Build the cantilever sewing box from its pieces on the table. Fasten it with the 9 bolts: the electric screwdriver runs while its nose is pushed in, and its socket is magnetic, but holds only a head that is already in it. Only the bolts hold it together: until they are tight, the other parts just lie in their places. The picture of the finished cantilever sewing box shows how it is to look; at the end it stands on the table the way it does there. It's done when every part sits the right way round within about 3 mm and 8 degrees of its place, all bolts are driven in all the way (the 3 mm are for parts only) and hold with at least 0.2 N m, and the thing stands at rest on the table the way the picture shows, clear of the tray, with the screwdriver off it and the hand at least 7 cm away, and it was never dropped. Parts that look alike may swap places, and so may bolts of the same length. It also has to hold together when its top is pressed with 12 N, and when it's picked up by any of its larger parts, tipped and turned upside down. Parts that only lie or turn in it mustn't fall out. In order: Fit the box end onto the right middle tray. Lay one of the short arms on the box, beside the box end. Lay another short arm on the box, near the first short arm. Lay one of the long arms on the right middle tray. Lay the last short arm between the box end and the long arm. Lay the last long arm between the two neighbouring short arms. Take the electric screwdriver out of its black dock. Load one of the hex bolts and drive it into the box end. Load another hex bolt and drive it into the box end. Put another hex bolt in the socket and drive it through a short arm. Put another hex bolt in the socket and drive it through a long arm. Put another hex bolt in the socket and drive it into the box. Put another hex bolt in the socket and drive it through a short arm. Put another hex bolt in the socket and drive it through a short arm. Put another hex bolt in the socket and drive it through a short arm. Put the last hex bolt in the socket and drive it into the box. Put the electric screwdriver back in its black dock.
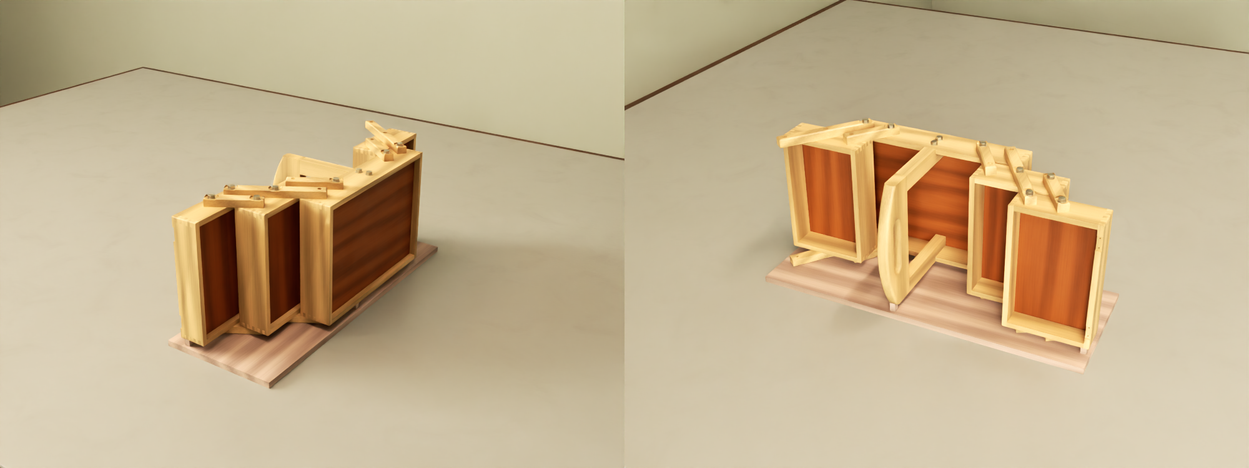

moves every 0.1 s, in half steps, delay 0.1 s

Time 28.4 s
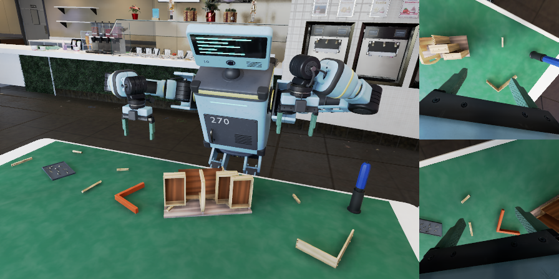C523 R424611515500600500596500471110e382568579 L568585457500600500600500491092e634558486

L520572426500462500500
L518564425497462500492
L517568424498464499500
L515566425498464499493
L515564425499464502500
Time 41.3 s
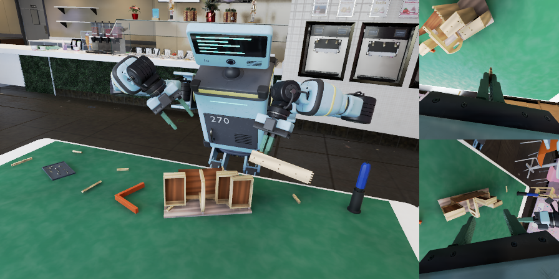C523 R481575467567574507571434526055e410561528 L533592445468589466573501432004e624562479

R571452440486486471494 L437446559467552492500
R571452440486488471500e570502451 L438446557465552490500
R568452440486488471497 L440446555465548490500
R555464453489490478500 L452460545471538492500
R540474467491494484500 L467472530480526493500
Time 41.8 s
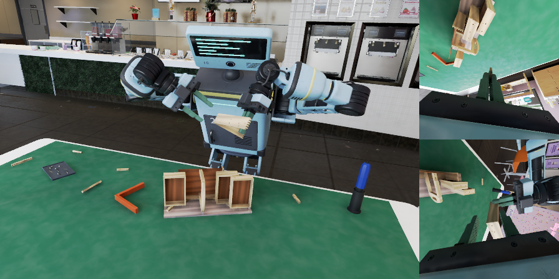C523 R498563453582557509549423540046e430562515 L519579459459581457538473412004e615554477

R520486482494498491500 L483486515491514496500
R507496493 L494494505497504500500
Le503494502
hold
hold
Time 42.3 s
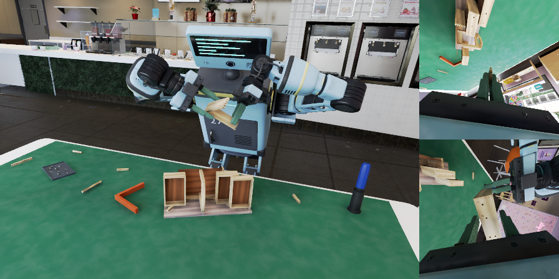C523 R502561450584553509544422544046e434561513 L515576462456578456530466411004e614552477

hold
hold
L500500500
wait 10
R502502501
R509506501
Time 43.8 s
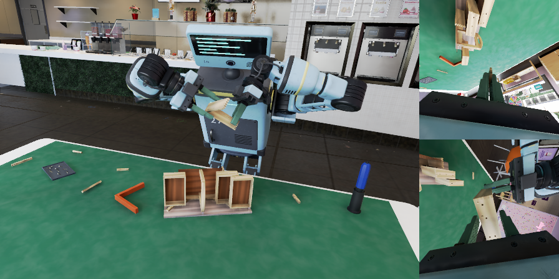C523 R502561450584553509544422544046e433561513 L515576462456579456530467411004e614552477

R516510501
R529518501
R537524499
R536524501
R530516502
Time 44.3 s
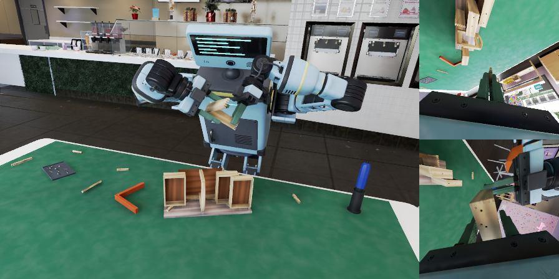C523 R509566450584553509544422544046e435564512 L515576462456579456530467411004e614552477

R520510502
R512506501
hold
hold
R499500502500500500460
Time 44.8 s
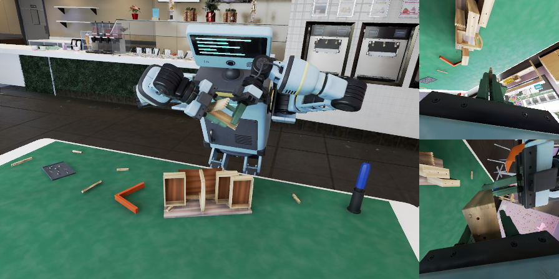C523 R512567450584553509544422544046e436565511 L515576462456579456530467411004e614552477

R499500502500500500460
R500500500500500500460
R500500500500500500490
R500500500500500500490
R500500500500500500490
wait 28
L500500500500500500520
hold
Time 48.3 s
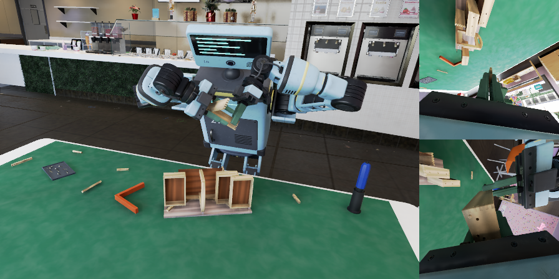C523 R512567450584553509544422544032e436565512 L515576462456579456530467411004e614552477

hold
hold
hold
L505490506
L514476515
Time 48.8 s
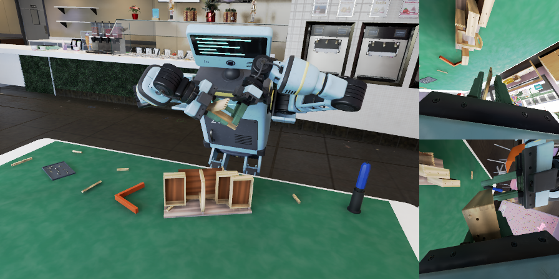C523 R512567450584553509544422544032e436565512 L515576462456579456530467411024e614551477

L529462528
R500500500 L547456540500500500504
R498504503495496504500e498490503 L561474542503496500500
R496508509489492509500 L566500534504492501507
R490514518477484518500 L561534511513484502500
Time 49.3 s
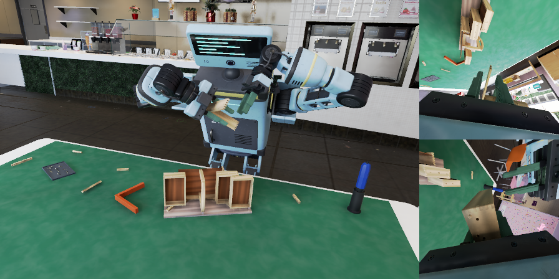C523 R512567451583555509545424547032e435564512 L527568471457579456532467411032e625548483

R484528526469476527500 L554562486522472503507
R479524530466470532500 L548574470525464503500
R475526529467468533500 L546580469525460503500
R471526528467466533500 L548582473525460503500
R466528528469464534500e486474512 L549584478526460501500
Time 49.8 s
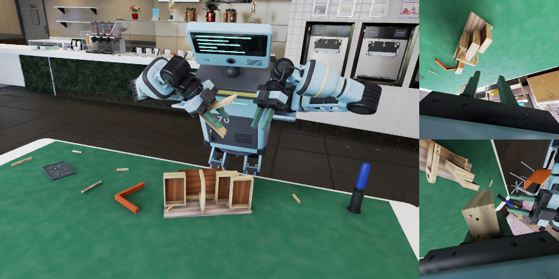C523 R507574458564576508545454576032e432560514 L541586466467586461558486420039e635560486

R460526526473464535500 L550584484526460501500
R455524527476462534500 L551584489524460500504
R452524527478460536500 L553582493523462499500
R447524527479460537500 L553580501521462498497
R443522526485460536500 L556580507521460498500e531524526
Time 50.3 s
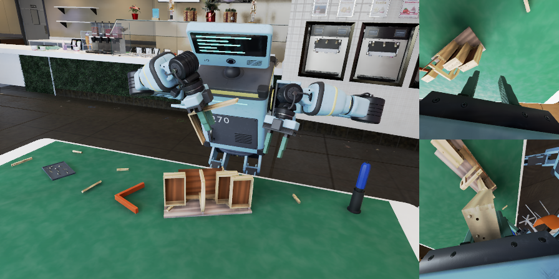C523 R495581465533594505523487597032e427555518 L555609463479594472584502445043e643570491

R441520525488460535500 L556582514521460498500
R444520524490462532500e484484516 L557580520519462497500
R448522522492466529500 L557576523521462495500e528524529
R463526515495476521500 L558572528521462495500
R481532506496488512500 L558570533519462494500
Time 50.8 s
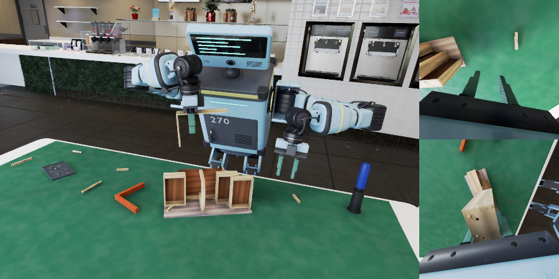C523 R479588472502600500488500599032e422551522 L572632468491599486598507484040e651576499

R492538501 L557572540520462492500
R498524499 L555566541517462493500
R500512500500500500500 L545554536513470492500
L533538526509480494500
R500500500 L518520513507488497500
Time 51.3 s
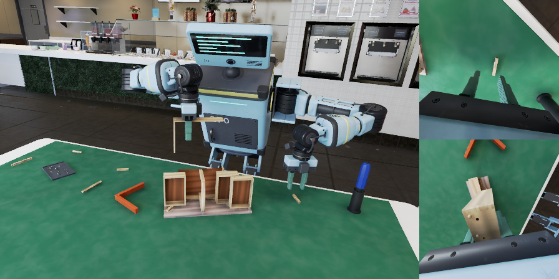C523 R478594472500600500487500599032e421554521 L584647478499600498599501513040e656580507

hold
hold
hold
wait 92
R500502500
R502510501
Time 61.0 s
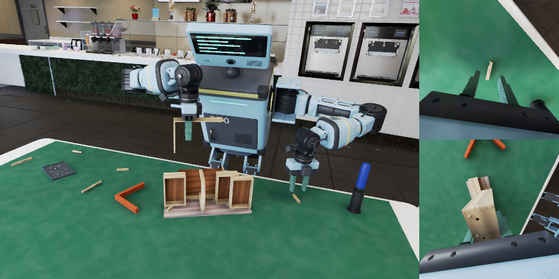C523 R478594472500600500487500599032e421554521 L586648479500600500599500516040e656580507

R502522501
R503540500
R503556500501500498500
R502562501
R502560501500498497500
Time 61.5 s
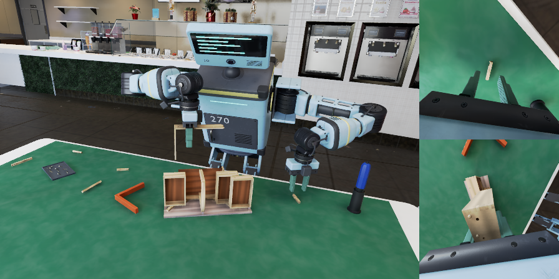C523 R479604472500600500487500599032e420561521 L586648478500600500599500516040e656580507

R502558501
R502554501
R500550500e497518498
R501548498 Le500498500
R500536500e498516499
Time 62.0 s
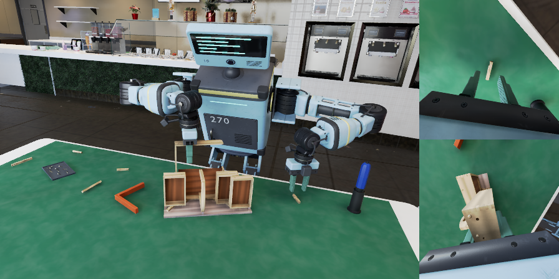C523 R479619472501600500486500599032e418568520 L586649479500600501599500516040e656581507

R500520497
R499520502
L500498500
hold
hold
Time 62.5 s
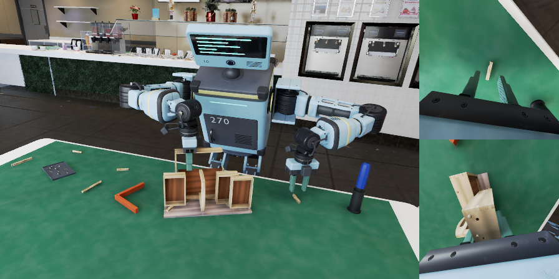C523 R479623472501600500486500599032e418570520 L586648479500600500599500516040e656581507

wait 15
R500504500
R500510500
R500522500
R500536500
R500546500
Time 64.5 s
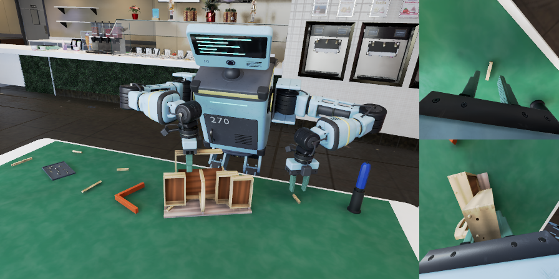C523 R479627472501600500486500599032e418572520 L586648479500600500599500516040e656581507

R500550500
R500548500
R501538498
R501528498
R500520500
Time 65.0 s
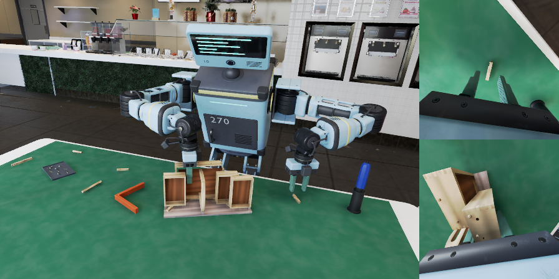C523 R479639472501600500486500599032e418579520 L586648479500600500599500516040e656581507

R500510500
hold
hold
R500500500
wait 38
R501502498
R501506498500502497500
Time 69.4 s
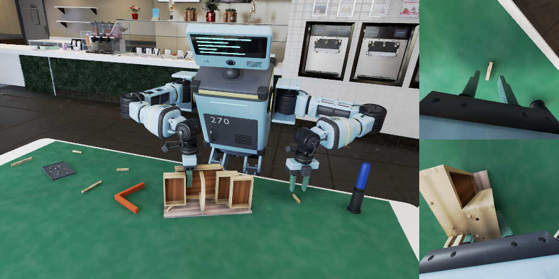C523 R479641472501600500486500599032e418579520 L586648479500600500599500516040e656581507

R501508498
R500508500
R500506500
R501504498
R501504498
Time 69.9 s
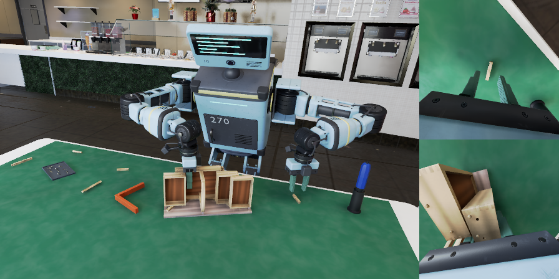C523 R480642471502600500487501599032e418580520 L586648479500600500599500516040e656581507

R501506498
R501504498
R501502496e501494498
R501502496498500499500 Le498494499
hold
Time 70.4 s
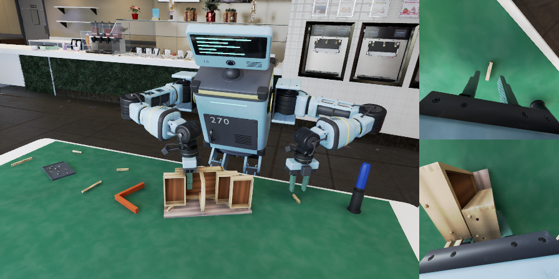C523 R480643471502600499486501599032e418580520 L586648479500600500599500516040e656581507

R498504499499500502500
R499508502
R499506502
hold
hold
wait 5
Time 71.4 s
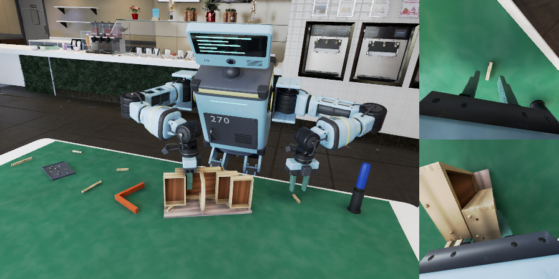C523 R480643471501600498486502599032e418579520 L586648479500600500599500516040e656580507

hold
R500504500
R504502498498500499500
R506500499497500498500
R506500499
R506502499498500499500
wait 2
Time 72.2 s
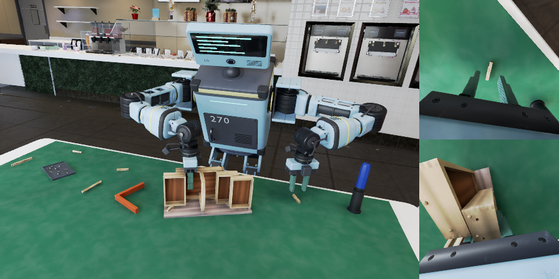C523 R481643471502600496486504599032e418579520 L586648479500600500599500516040e656580507

R502500501502500501500
hold
R502500501502500501500
R502500501502500501500
R503500502504500501500
hold
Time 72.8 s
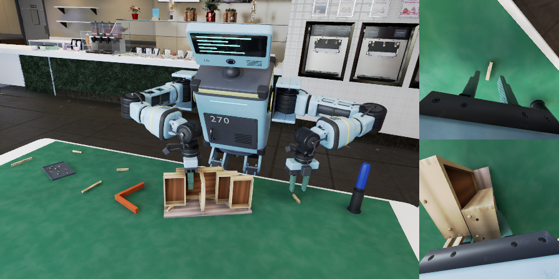C523 R481643471502600498486502599032e419579519 L586648479500600500599500516040e656580507

R500500503
R500500503504500501500
hold
R502500501502500501500
R502500501500500500500
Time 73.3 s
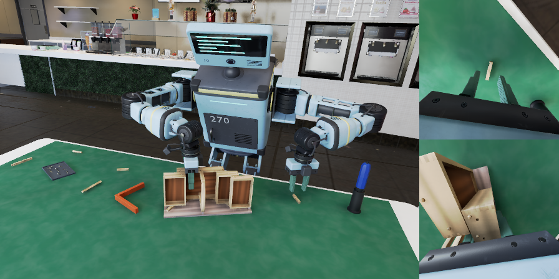C523 R481643471502600500486501599032e420579519 L586648479500600500599500516040e656580507

R501500498498500499500
R501500498
hold
R503500500
R503502500499500502500
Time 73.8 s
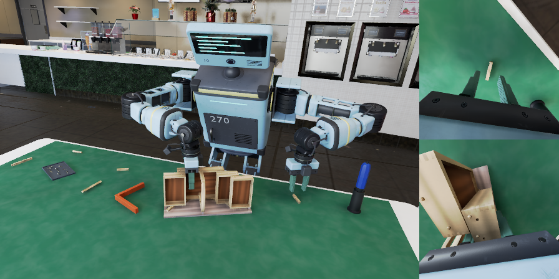C523 R482643471502600499486501599032e419579519 L586648479500600500599500516040e656580507

R503502500
R503504500499500502500
R503506500
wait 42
R503506500499500502514
R503506500499500502512
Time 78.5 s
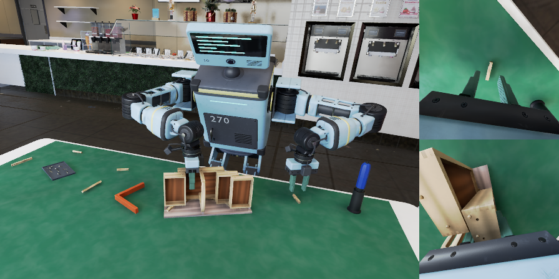C523 R482643471502600498486502599032e420579519 L586648479500600500599500516040e656580507

hold
hold
R500498500
R500490500
R500478500
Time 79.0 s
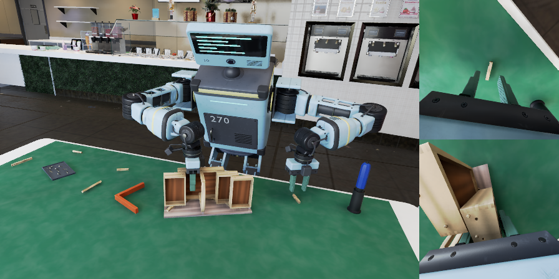C523 R482643471501600498486502599044e420579518 L586648479500600500599500516040e656580507

R500460500
R500444500
R500436500
R500436500
R500434500
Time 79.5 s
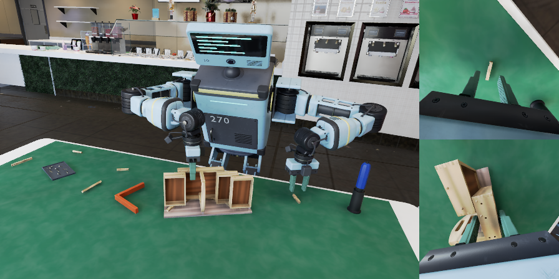C523 R482628471501600498486502599044e420573519 L586648479500600500599500516040e656580507

R499438502
R500452500
R498470499
R500486500
hold
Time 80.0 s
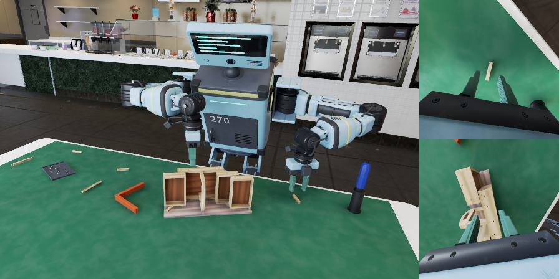C523 R482617471501600498486502599044e420567519 L586648479500600500599500516040e656580507

hold
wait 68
L500500500500500500495
L500508500
L498518499500498500494
L500528497500498500494
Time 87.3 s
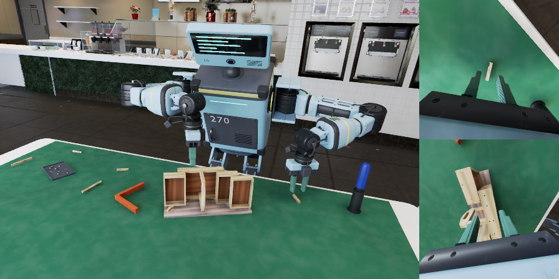C523 R482617471501600498486502599044e420567519 L586650479500600501599500517033e656581507

L502536497498498499500
L501534498500498500493
L500528500500498500500
L500520500
L500512500
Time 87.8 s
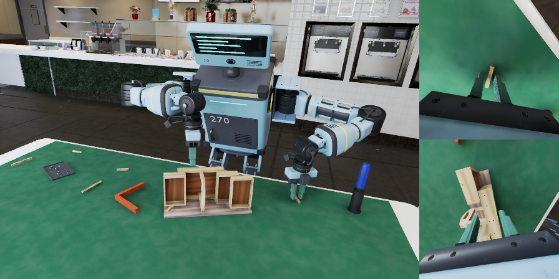C523 R482617471501600498486502599044e420567519 L586659478500600500598500518022e655583505

hold
hold
L500500500500500500494
hold
L500500500500500500494
